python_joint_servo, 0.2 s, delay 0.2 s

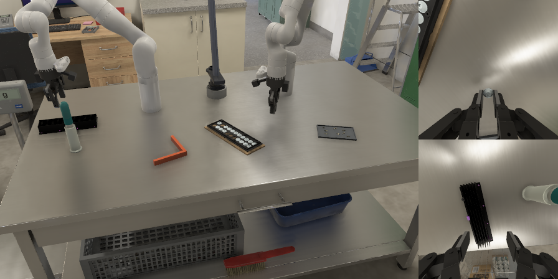R joints -107 46 -74 104 48 76 95, 208 -690 168, -12 3 -99, 97 -22 -13, 64. L joints 6 29 -32 126 29 32 63, 338 166 81, 0 0 -100, -84 55 1, 18. Camera 1579 -364 778, -82 17 -54, 21 98 -2
right.servo_j([-1.863, 0.802, -1.287, 1.808, 0.841, 1.332, 1.660])
right.gripper.move(0.064)
left.servo_j([0.113, 0.506, -0.554, 2.206, 0.504, 0.557, 1.102])
left.gripper.move(0.018)

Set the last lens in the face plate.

right.servo_j([-1.954, 0.905, -1.244, 1.958, 1.034, 1.218, 1.801])
left.servo_j([0.331, 0.594, -0.614, 2.030, 0.540, 0.681, 1.103])
left.gripper.move(0.013)
